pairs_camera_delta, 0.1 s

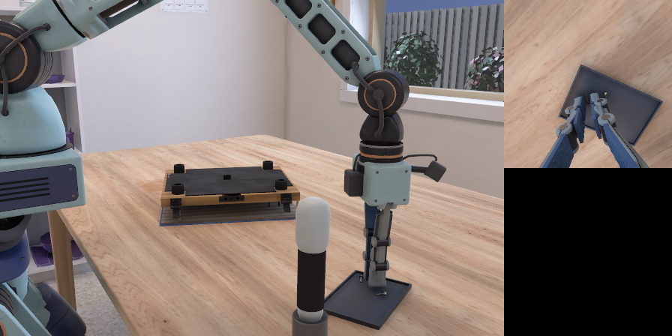R 195 163 783, 1 97 23, 9 23 -97, 11. Base. Camera 375, -1 -97 -24

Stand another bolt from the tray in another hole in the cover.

position x=+0 y=+3 z=+1 rotation rx=+0.0 ry=+0.1 rz=+0.0 | base forward=+0 left=+0 turn_left=+0.0
